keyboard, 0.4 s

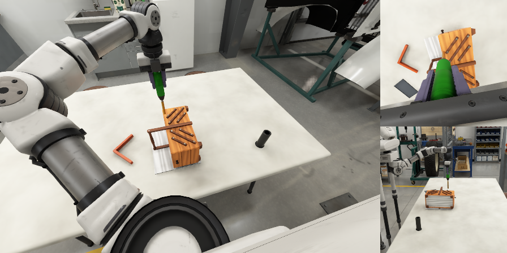R -125 330 511, 0 100 0, 97 0 25, 32. Base. Head -16 49. Camera 669, 0 76 65, 100 0 0

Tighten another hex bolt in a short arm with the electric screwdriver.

> f13 w1 x10
